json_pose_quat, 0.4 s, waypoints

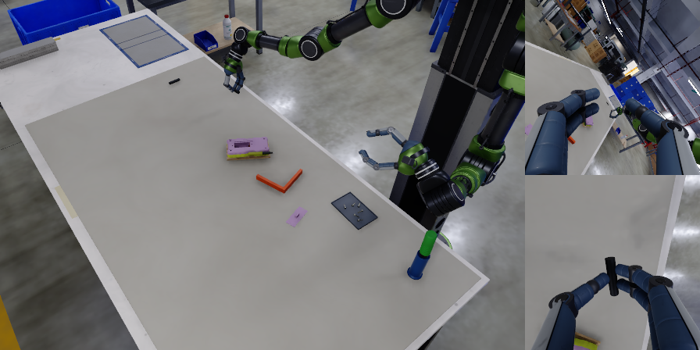R 339 -800 853, 0 -1 -100, -100 -9 0, 8, tips 0 -13 145, 12 12 147, -12 12 146. L 483 64 1214, 40 -92 -1, -59 -27 76, 36, tips 0 27 146, 12 -26 147, -12 -26 146. Base. Camera 1228 566 1995, -42 -55 -73, -79 61 0
{"right": {"position": [0.339, -0.800, 0.853], "rotation": [0.002, 0.738, -0.675, 0.003], "gripper": 0.008, "thumb": [0.000, -0.013, 0.145], "index": [0.012, 0.012, 0.147], "middle": [-0.012, 0.012, 0.146]}, "left": {"position": [0.483, 0.064, 1.214], "rotation": [0.597, 0.704, -0.102, 0.373], "gripper": 0.036, "thumb": [0.000, 0.027, 0.146], "index": [0.012, -0.026, 0.147], "middle": [-0.012, -0.026, 0.146]}, "base": [0.000, 0.000, 0.000]}

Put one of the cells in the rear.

{"right": {"position": [0.360, -0.786, 0.862], "rotation": [0.001, 0.747, -0.665, 0.002], "gripper": 0.000, "thumb": [0.000, -0.005, 0.142], "index": [0.012, 0.003, 0.143], "middle": [-0.012, 0.005, 0.144]}, "left": {"rotation": [0.598, 0.702, -0.103, 0.372], "middle": [-0.012, -0.025, 0.146]}}
